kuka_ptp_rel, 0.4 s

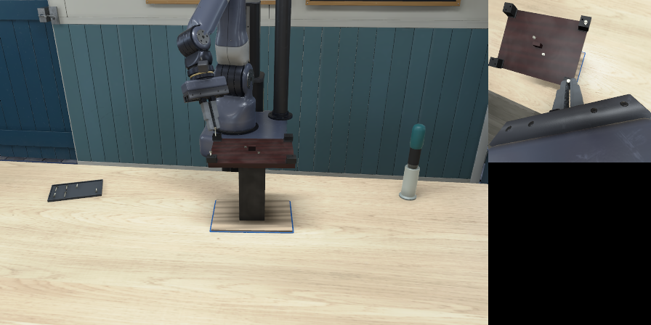R joints 14 6 116 32 43 -69, 418 -5 230, 40 27 -88, 57 -82 1, 6. Torso joints 466. Base. Camera 1507 201 649, -90 -10 -43, -11 99 -1

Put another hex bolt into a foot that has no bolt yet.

PTP_REL {A1 -0.08, A2 0.19, A3 0.20, A4 0.19, A5 -0.36, A6 -0.20}
GRIP(0.3)
